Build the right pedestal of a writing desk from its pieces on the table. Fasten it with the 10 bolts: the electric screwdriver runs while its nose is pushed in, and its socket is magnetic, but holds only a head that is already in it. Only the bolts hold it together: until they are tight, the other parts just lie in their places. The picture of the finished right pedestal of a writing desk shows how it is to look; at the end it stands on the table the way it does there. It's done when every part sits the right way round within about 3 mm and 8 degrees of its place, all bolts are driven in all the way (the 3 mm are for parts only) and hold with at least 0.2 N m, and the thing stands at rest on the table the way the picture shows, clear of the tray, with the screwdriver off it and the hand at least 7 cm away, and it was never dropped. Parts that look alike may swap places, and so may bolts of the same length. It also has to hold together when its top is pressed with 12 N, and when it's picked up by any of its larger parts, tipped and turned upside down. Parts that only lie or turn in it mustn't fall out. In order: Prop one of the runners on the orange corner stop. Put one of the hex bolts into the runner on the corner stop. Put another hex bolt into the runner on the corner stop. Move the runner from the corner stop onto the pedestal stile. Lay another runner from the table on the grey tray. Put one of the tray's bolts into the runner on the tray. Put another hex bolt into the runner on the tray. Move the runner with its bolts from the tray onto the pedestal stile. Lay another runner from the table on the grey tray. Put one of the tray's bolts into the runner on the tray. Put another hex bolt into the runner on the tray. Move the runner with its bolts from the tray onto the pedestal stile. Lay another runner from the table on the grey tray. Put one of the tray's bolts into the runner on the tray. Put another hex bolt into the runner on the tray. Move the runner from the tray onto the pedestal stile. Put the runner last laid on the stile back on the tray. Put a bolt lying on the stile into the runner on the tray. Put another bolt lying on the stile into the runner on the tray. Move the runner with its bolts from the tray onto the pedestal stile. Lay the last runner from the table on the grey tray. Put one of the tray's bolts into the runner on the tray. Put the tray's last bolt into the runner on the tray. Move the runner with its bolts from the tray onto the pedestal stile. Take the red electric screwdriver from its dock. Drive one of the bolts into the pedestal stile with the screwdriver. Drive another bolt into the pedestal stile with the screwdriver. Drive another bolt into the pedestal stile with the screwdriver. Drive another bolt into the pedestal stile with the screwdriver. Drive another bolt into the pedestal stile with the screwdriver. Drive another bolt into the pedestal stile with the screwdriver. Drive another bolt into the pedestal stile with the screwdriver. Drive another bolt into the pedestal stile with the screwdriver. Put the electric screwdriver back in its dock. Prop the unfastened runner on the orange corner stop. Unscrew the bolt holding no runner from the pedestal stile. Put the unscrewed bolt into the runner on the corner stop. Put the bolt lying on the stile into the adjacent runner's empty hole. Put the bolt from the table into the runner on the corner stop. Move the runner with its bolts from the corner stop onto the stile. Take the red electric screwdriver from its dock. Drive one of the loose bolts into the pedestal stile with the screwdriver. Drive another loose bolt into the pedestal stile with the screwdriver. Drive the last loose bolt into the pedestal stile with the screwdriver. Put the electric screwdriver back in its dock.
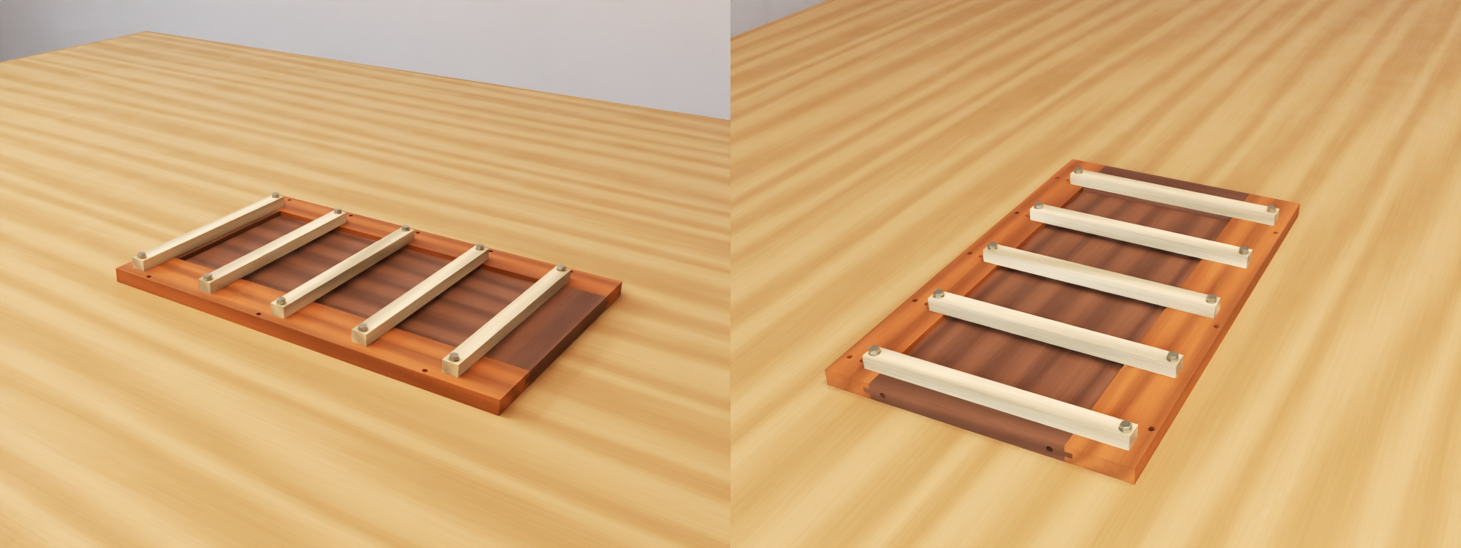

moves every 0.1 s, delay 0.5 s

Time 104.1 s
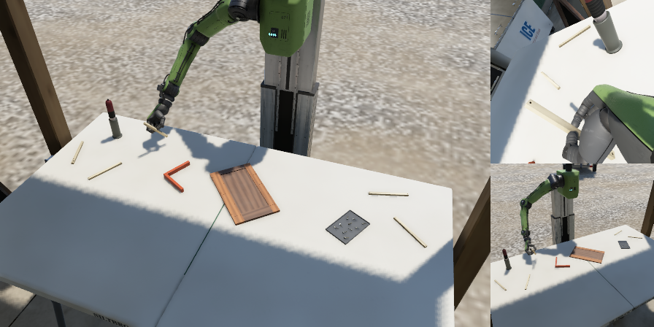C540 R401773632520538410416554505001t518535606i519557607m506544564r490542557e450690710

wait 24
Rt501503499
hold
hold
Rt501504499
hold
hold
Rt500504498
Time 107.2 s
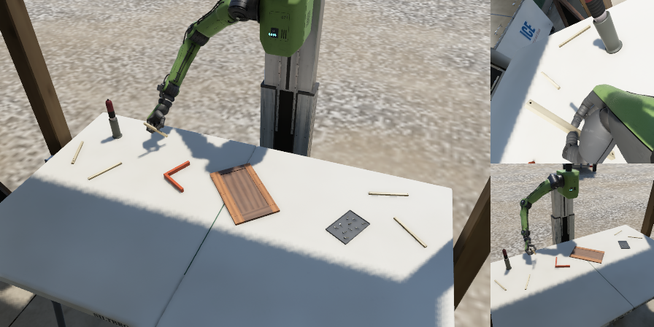C540 R401773632520538410416554505001t518535606i519557607m506544564r490542557e450690710

hold
hold
hold
hold
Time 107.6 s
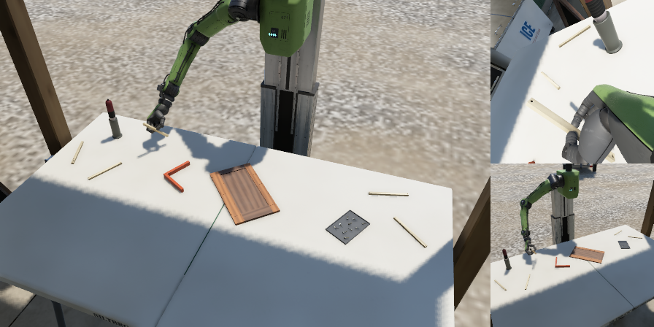C540 R401773632520538410416554505000t518535606i519557607m506544564r490542557e450690710

hold
hold
hold
hold
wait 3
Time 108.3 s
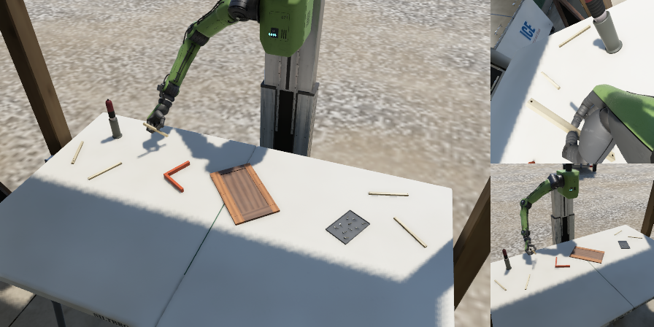C540 R401773632520538410416554505000t518535606i519557607m506544564r490542557e450690710

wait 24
R499499500
R496499499502499503500
R492500497505499506500
R487500495508499509500
R484499494509499511500
R483499494511499512500
R482499494512500512500
R480498494513501512500
R480498494513502512500
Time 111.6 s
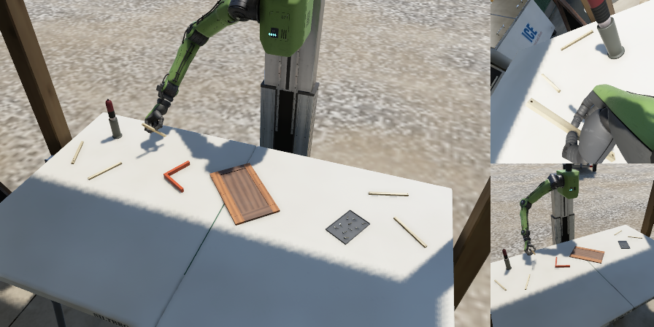C540 R397773631517546413412546507000t518535606i519557607m506544564r490542557e449690709

R480498493513502511500
R481499494514503510500
R481499494514505509500
R481498494514506508500
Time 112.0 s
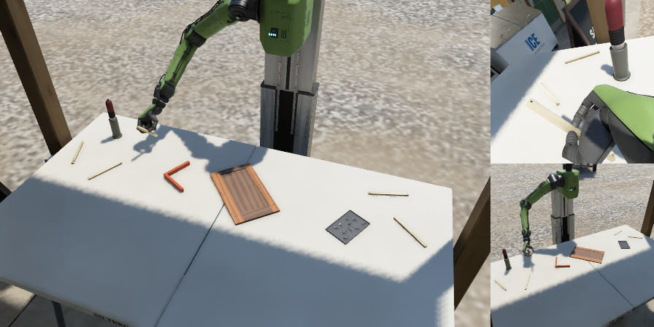C540 R389773629508563423405528513000t518535606i519557607m506544564r490542557e447690706

R480497494515507507500
R480497494515507506500
R482497494513507504500
R485497495511507502500
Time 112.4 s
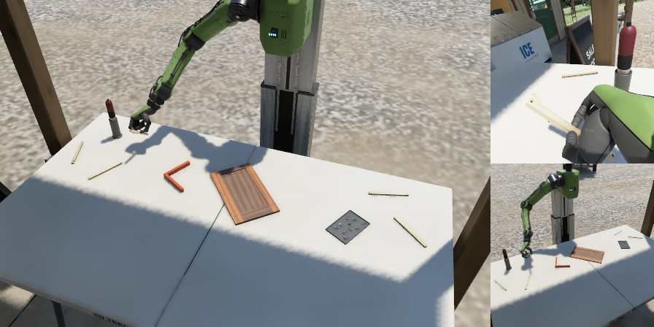C540 R380773627493577437403509522000t518535606i519557607m506544564r490542557e446693701

R489497496508506501500
R493498497505503500500
hold
hold
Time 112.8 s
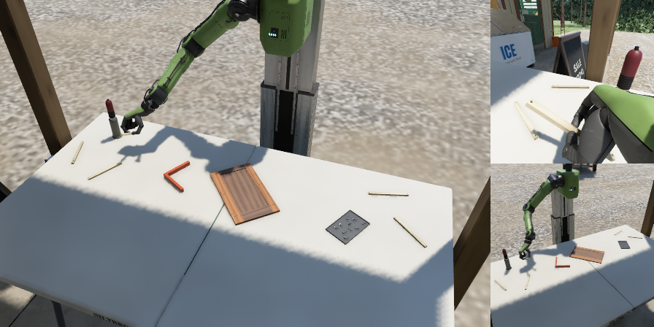C540 R371772625481588456405495532000t518535606i519557607m506544564r490542557e445698692

hold
hold
hold
R500500499 B499500503
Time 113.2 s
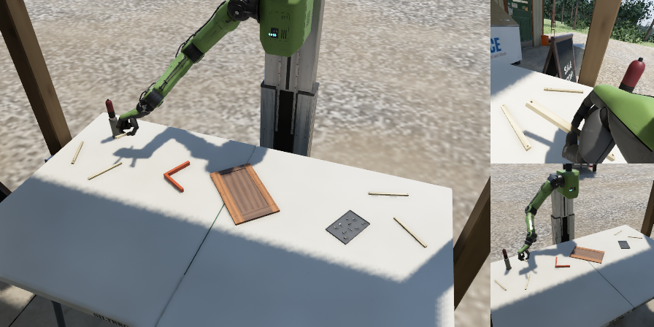C540 R368772624478591465407492536000t518535606i519557607m506544564r490542557e445700686

R502499494 B496500512
R504499484500498500500 B491500525
R507498474500495499500 B486500537
R510498470500494499500 B483499548
R511498471500495499500 B480499558
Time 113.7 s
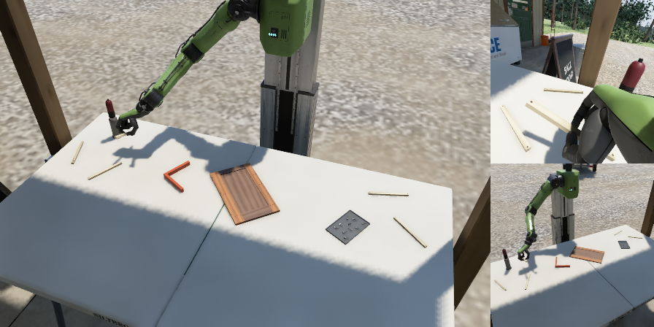C540 R368772625478591465407492536000t518535606i519557607m506544564r490542557e445700686

R511499473499495499500 B477499565
R510499479499496499500 B474498570
R510499485500497499500 B473498575
R509499488500497500500 B472498576
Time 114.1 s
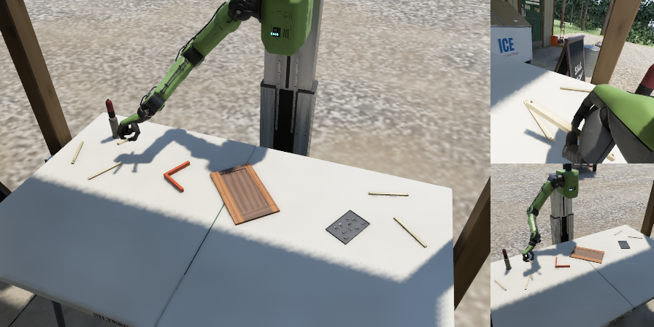C540 R376771606484591462403493524000t518535606i519557607m506544564r490542557e447703675

R506500493 B472498575
B473498574
R499500501 B475498570
R495500504500501500500 B477498564
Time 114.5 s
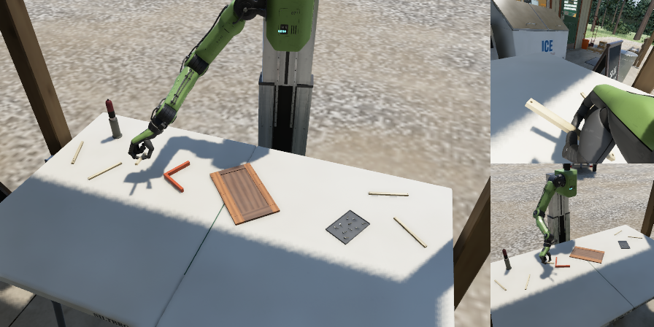C540 R400771572496591459400494497000t518535606i519557607m506544564r490542557e453706659

R490500508500502500500 B480499556
R485501511500503501500 B483499546
R481501514499504501500 B487499536
R478501515499505500500 B491499525
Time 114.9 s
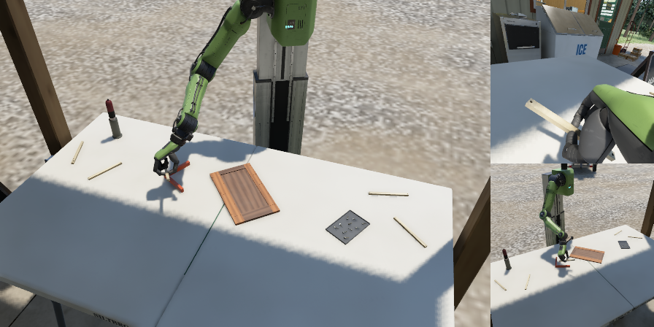C540 R430771551507591459404495472000t518536606i519557607m506544564r490542557e461707648

R476501516499505501500 B496499512
R475502518500505501500
R477501516500505501500
R485500511500504500500
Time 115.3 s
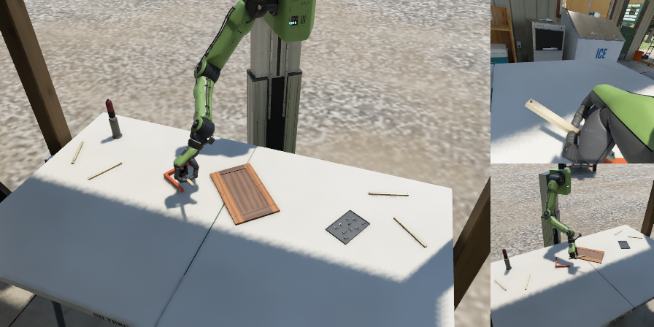C540 R447771545511591460408494461000t518536606i519557607m506544564r490542557e462705646

R493500506500502500500
hold
hold
R500500500
